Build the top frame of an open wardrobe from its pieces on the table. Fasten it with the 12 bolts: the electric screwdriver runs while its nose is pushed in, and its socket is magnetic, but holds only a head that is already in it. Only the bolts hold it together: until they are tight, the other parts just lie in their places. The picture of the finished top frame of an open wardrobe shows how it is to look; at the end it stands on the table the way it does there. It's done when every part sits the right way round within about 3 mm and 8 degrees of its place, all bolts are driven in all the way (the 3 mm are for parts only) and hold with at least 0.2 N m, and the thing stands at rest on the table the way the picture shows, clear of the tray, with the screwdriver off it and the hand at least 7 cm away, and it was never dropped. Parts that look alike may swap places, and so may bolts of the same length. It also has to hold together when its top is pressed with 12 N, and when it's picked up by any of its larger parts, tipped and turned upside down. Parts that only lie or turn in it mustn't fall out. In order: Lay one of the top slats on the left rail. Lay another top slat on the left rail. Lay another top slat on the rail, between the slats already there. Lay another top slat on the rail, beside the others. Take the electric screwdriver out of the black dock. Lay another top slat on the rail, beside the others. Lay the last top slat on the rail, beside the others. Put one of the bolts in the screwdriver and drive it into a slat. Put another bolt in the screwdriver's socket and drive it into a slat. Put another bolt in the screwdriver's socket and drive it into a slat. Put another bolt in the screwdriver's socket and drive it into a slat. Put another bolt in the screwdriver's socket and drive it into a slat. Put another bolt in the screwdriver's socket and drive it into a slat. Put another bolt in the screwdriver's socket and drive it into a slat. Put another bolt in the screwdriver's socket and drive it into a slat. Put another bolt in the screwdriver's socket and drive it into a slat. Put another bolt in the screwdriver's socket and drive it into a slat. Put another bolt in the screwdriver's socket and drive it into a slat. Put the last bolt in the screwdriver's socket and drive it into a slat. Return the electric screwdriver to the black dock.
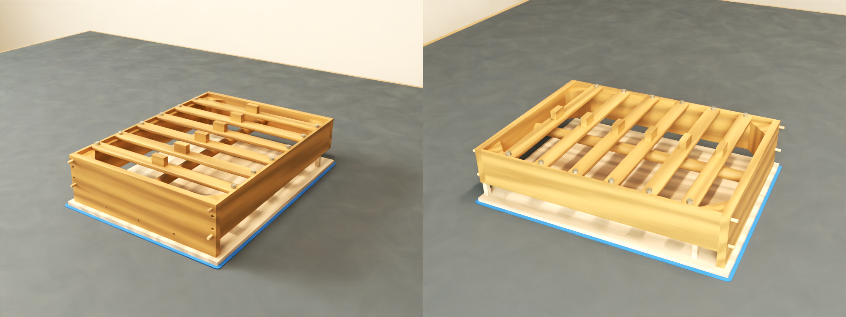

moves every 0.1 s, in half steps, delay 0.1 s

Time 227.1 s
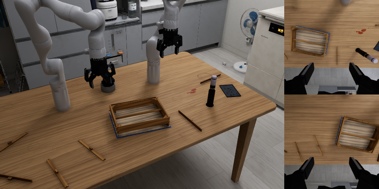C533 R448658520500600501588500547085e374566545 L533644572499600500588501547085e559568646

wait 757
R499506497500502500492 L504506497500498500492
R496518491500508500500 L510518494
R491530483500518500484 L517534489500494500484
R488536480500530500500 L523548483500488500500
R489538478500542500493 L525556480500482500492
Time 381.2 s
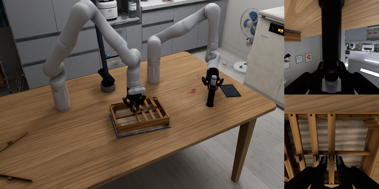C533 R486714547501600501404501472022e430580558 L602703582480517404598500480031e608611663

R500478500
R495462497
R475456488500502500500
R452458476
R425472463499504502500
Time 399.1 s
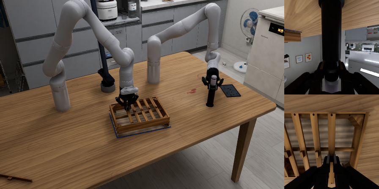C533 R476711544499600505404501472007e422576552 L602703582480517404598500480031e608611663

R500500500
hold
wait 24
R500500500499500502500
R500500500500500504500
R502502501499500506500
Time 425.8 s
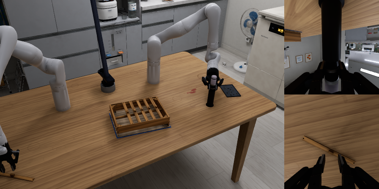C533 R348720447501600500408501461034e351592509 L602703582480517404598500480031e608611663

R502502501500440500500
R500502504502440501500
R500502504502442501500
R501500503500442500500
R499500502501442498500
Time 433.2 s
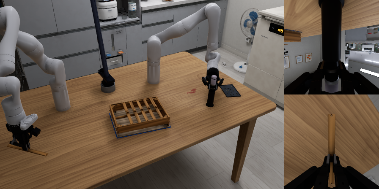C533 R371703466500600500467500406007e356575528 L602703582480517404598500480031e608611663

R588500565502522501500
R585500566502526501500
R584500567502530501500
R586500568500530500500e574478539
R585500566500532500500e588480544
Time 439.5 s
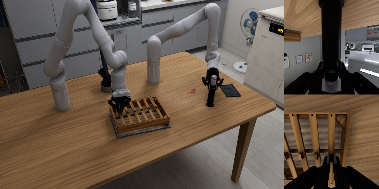C533 R466712541499600505404500472007e423574564 L602703582480517404598500480031e608611663

R502502497497500498500
R501504498495500497500
R501504498495500497500
R501504498495500497500
R500504500
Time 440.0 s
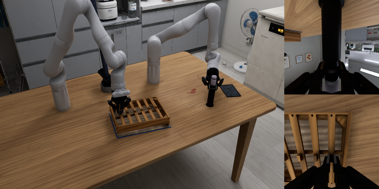C533 R466714541500600501404501472007e423573566 L602703582480517404598500480031e608611663

R500502500498500499500
hold
hold
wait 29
R500500500500500500515
hold
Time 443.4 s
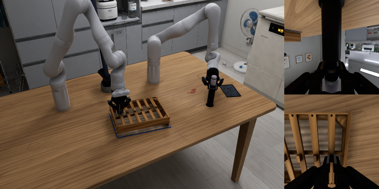C533 R466714541501600500404501472007e423573566 L602703582480517404598500480031e608611663

hold
hold
hold
R500490500 L500488500
R498474499500500500504 L500470500
R497458496 L500438500
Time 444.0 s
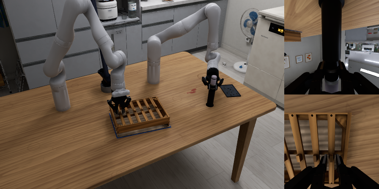C533 R466713541500600500404501472022e423573567 L602702582480517404598500480031e608610663

R491452495500498500505 L499414502
R484450491500494500500 L499398502
R477452485501490503505 L500398500
R470456481501484503500 L491412495
R466458479500478500505 L478432490
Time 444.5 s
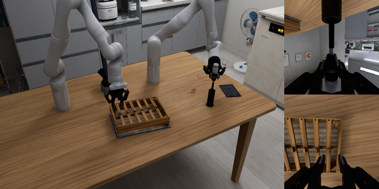C533 R462700538500600500406500466036e411567568 L602678582480518404598500480031e590588663

R463462480500472500500 L452454480499504502500
R463466477500466500505 L426470473500506500500
R463468477502460501500 L402484466500510500500
R460468478501456503503e454488488 L396494465500512500500
R461470476499452502500e449490481 L394502464499518502500
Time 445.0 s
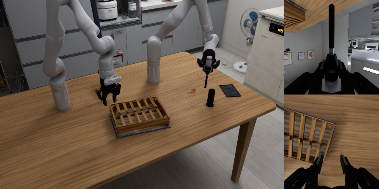C533 R452690532501600501421501439049e398563567 L584669575475518405597500475031e581580658

R463472475500448500500e450492479 L399504467500522500500
R463474475500448500507e452494483 L403506469500524500500
R463474477502450501500e456494485 L403506469500526500500
R463476477502450501500e457496487 L407506469500528500500
R466476479500450500500e460496489 L409506470500530500500
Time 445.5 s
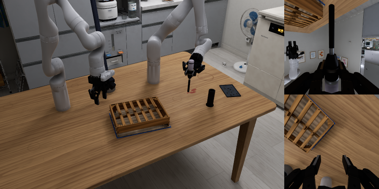C533 R442683526500600501457501410056e385561563 L558671566456517412589500455031e580581649

R466478479500452500500e461498492 L409506470500530500500
R465476481500452500500e463498493 L409506470500530500500
R464478478502454501500e464498494 L411506471500530500500
R463476480502454501500e466500495 L411506471501528498500
R461476476502456501500e467500498 L406506471501528498500
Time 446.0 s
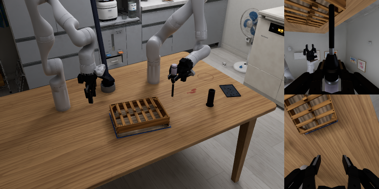C533 R432676520501600501501501400056e375561562 L534672558433517427574500432031e580583635

R461476476500458500500e470500501 L401506468500528500500
R461476476500462500500e471500502 L398506466500526500500
R461474476500466500500 L396504465500524500500
R459472475501470503500 L399506467500520500500
R459472475501476503500 L411506471500516500500
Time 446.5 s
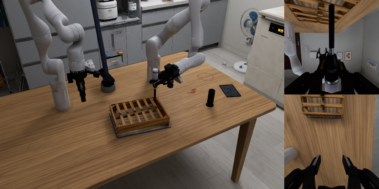C533 R422669514501600500536500407056e369560565 L507674549418517446555500416031e575587618

R463476477502484501500 L429504476500512500500
R469478478500490500500 L448502482501508498500
R477484485500494500500 L467502489
R483488490 L477502492
R488494493 L486500492500500500500
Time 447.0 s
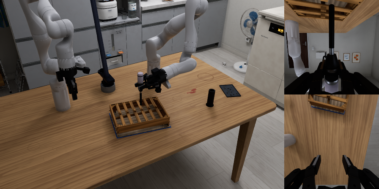C533 R414664509501600501547500412056e367560568 L491676544413518453548500412031e571589610

R492496493 L489498496
R495498497
hold
hold
hold
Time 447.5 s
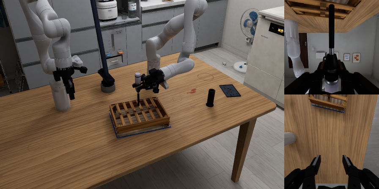C533 R412663508500600501547500412056e367560568 L489675544413517453547500412031e570589609

hold
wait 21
R510498503500502500500
R522494510500508500500
R534492517500518500500
R542490519500528500500
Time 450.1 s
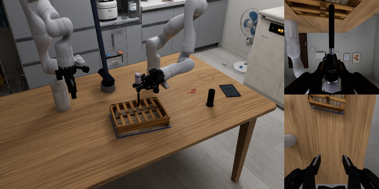C533 R416662510500600501541500409056e368560568 L489675544413517453547500412031e570589609

R544490520500536500500e515500497
R540490518500542500500e521500503
R537490516500546500500
R535490515500546500500e522500505
R534492517500546500500
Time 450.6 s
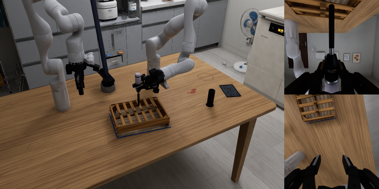C533 R427659514500600501504501400056e373560567 L489675543413518453547500412031e570589609

R534492517498544499500e520500509
R535494515498544499500
R535492515500544500500e522500505
R534492517500544500500
R534492517500546500500e521500507
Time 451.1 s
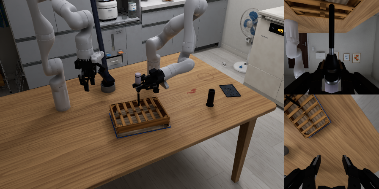C533 R436657519500600500463500407056e378560569 L489675543413518453547500412031e570589609

R534492517500546500500
R534492517500546500500e523502508
R535492515498544499500
R535492515498546499500e526502510
R536492518500546500500
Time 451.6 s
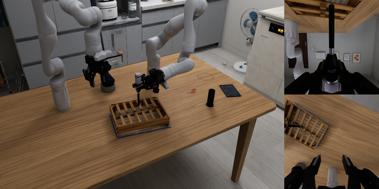C533 R445655523500600500428500431056e384560570 L489675543413517453547500412031e570589609

R538492519500548500500e530502512
R539490517500548500500e532504516
R539492517500548500500e534504517
R539490517500550500500e534504517
R538492519500552500500e537506520
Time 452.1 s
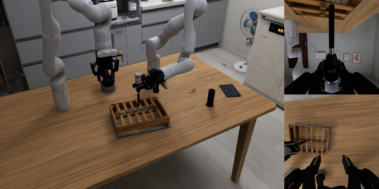C533 R455653528500600500405500470056e393561574 L489675543413517453547500412031e570589609

R540492518500552500500e541508525
R540492518500554500500e545510530
R542492519500554500500e548512533
R540492518500552500500e549514536
R538492519500550500500e549516532
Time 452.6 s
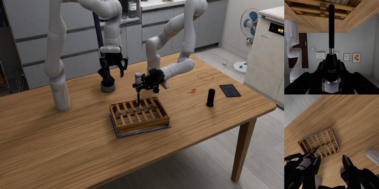C533 R466650533500600500402500519056e405564582 L489675543413517453547500412031e570589609

R539492517500550500500
R538492519500548500500
R538492519500548500500
R538492519500550500500
R539494517500550500500
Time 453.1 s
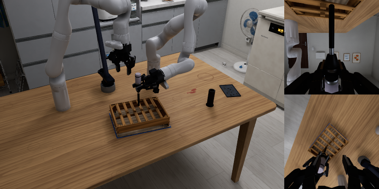C533 R476648538500600499421500561056e415568587 L489675544413517453547500412031e570589609

R540496518500548500500
R544496520500546500500
R546498521501538498500
R546500521501528498500
R539508517500518500500
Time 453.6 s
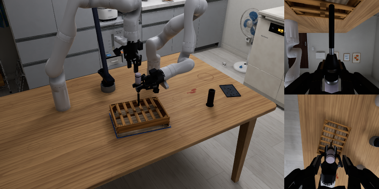C533 R488647543500600499449501586056e424573589 L489675543413517453547500412031e570589609

R531516515500508500500e529518509
R517518507
R507514504
R500508500
L500500500
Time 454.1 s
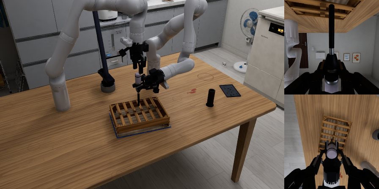C533 R492651545500600499452500588056e428576591 L489675544413517453548500412031e570589609

hold
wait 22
R500502500
R500512500
R498526499
R499540502
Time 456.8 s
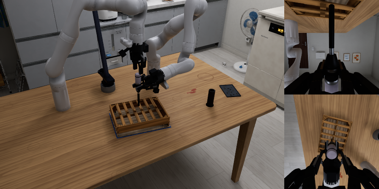C533 R492652545500600499452501588056e428575591 L489676543413517453548500412031e570589609

R499548502
R499544502500500500500
R500534500
R500524500
R500518500
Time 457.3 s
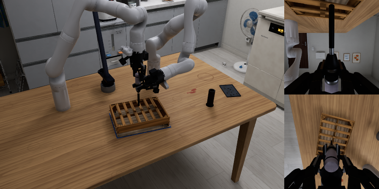C533 R492663545500600500452500588056e430576592 L489676543413517453548500412031e570589609

R500512500
R500510500
hold
hold
R500500500500500500460
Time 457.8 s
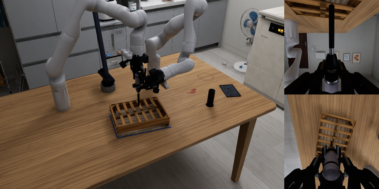C533 R492666545500600499452500588056e430577593 L489676543413517453548500412031e570589609

R500500500500500500460
R500500500500500500460
R500500500500500500460
R500500500500500500490
R500500500500500500490
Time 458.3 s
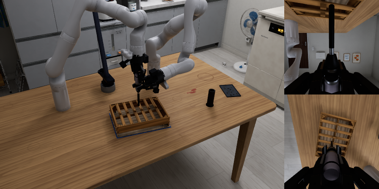C533 R492665545500600499452501588031e430577593 L489676544413517453547500412031e570589609

R500500500500500500490
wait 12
L500500500500500500531
hold
hold
hold
hold
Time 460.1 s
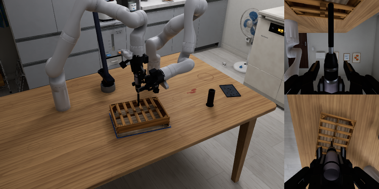C533 R492666545500600499452500588031e430577593 L489675543413517453547500412062e570589609

hold
L507498504
L519496511
L538492519
L552488529
L566488534
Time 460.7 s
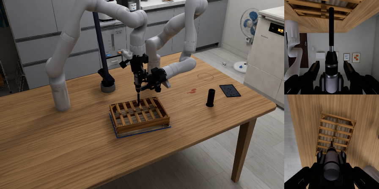C533 R492666545500600499452501588031e430577593 L495674546413518453548500412062e572587614

L567488535
L559488530e522496539
L546490524
L534494517
L525496512
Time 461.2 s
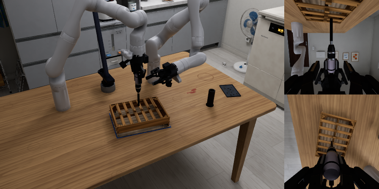C533 R492666545500600499452501588031e430577593 L510671554414518453548500412062e576585624

L516498509
L510498506
L507498504
hold
hold
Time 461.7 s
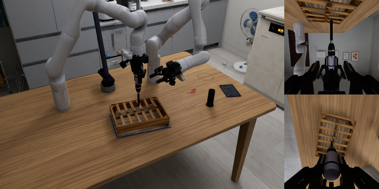C533 R492666545500600499452501588031e430577593 L513671556413517453548500412062e577585625

L500500500
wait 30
L500500500500500500493
L509504505
L522508514501500498486
L544516527500500496500
L564522540499502493479
L580528549501502489500
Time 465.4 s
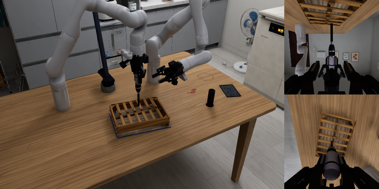C533 R492666545500600499452501588031e430577593 L520673560414519453547499412058e580586629

L584530554502504488485
L588532556503504483500
L589534554504506481494
R500498500 L588534556504506477500
L587536558505508475493
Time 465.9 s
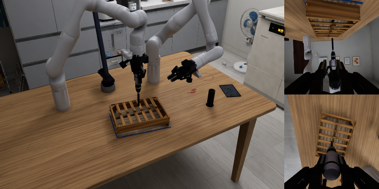C533 R492666545500600499452501588031e430577593 L543681575416533456544494411026e583586637

L587534558505508471500
L587536558506510469497
L588536556507512467500
L590536557508514465493
L590534557509514464500
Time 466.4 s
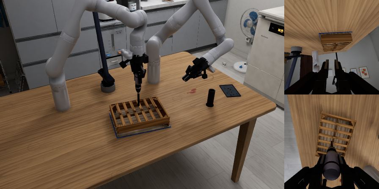C533 R492666545500600499452501588031e430577593 L563690589424553463536488408015e583584640

L591534558509514464500
L590534557510516466500
L590534557510518466500
L588534556510518466500
L588532556511516467500
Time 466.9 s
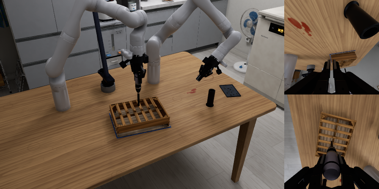C533 R492666545500600499452501588031e430577593 L589700605442579479517486402007e581583641

L591532555512516470500
L592534556510516474500
L592534556511514476500
L591534558510512478500e527522506
L589536554508512482500
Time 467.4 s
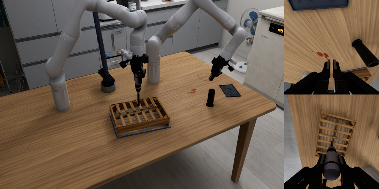C533 R492666545500600499452501588031e430577593 L613708620460592493502493400007e586587641

L588540556508510486500
L580546549507508488500
L571552544506506490500
L552552534504504493500
L532546520501504494500
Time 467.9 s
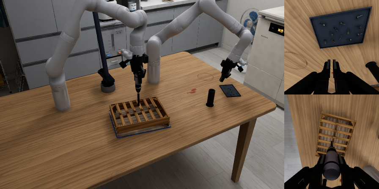C533 R492666545500600499452501588031e430577593 L634720634470595501494499400007e597597643

L515536510
L504526505
L499520502501500498500
L502512501
L500508500
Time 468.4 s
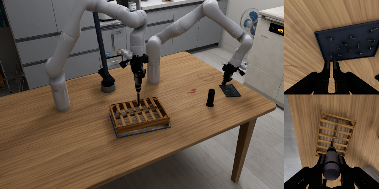C533 R492666545500600499452501588031e430577593 L637728636472596502492500400007e599601643

hold
hold
hold
hold
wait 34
L500506500
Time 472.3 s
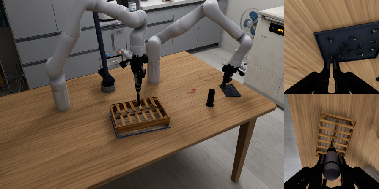C533 R492666545500600499452501588031e430577593 L637728636473596502492500400007e599601643

L497512501
L496514503
L499510502
L500506500
hold
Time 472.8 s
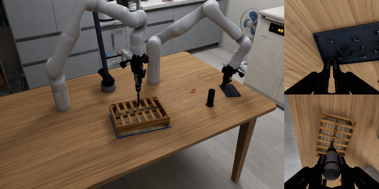C533 R492666545500600499452501588031e430577593 L637731637473596502493500400007e600602643

hold
hold
hold
hold
L498502499500500500495
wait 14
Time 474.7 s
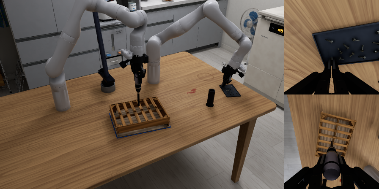C533 R492666545500600499452501588031e430577593 L637731636473596502493500400002e600602643

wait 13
R500498500 L500500500
R500486500 L500488500
R500472500 L500472500
R505462503 L496452495500502500500
R510460506500498500500 L487442490497508501500
R519464511501490498500 L476440482493516501500
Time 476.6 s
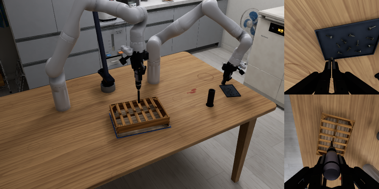C533 R493659546500600499452501588031e429576592 L635722635473596502490499400002e596596643

R523470513503480495500 L467444477487526502500
R523478515504466493500 L458454472483536502500
R521482516503454490500 L455460470478544502500
R520486513501448487500 L452468467477548501500
R520490513502444485500 L449474465475550500500
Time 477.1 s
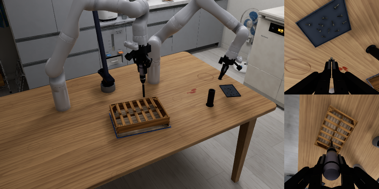C533 R499653549507600502426504567031e427574589 L625710628472596496457484411002e587586648

R520492513500444484500 L447478464476550498500
R518492512497446485500 L449480465476548498500
R517492514497448485500 L449484465476548498500
R517496514497448485500 L448488466476546498500
R520496513495446484500e468484471 L447486464475548495500
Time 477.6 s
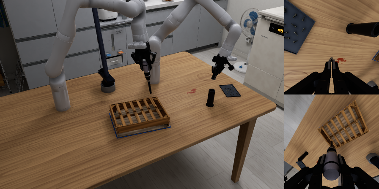C533 R503652553518598507404516522031e421571585 L611706618470595488423469444002e580579654

R519496515492444482500e461480455 L445484463473550494500
R520496513490444481500e458482452 L445484463473550494500
R521498516491442479500e464486455 L444484464474550493500
R521498516490442481500e468490455 L443484463473550492500
R520498513488444480500e469492453 L443484462472550489500
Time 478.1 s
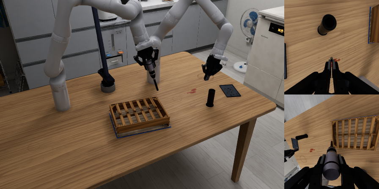C533 R509652557529595512410532469031e412567574 L596701608469593480406468493002e573575660

R521500516487446479500e471494454 L442484461472550489500
R521502516485446478500e472496455 L443484459472552489500
R521502516483444477500e476500452 L443486462474550490500
R522500514483446477500e478502449 L443486462473550487500
R521502516483448477500e482506446 L443486462473548487500
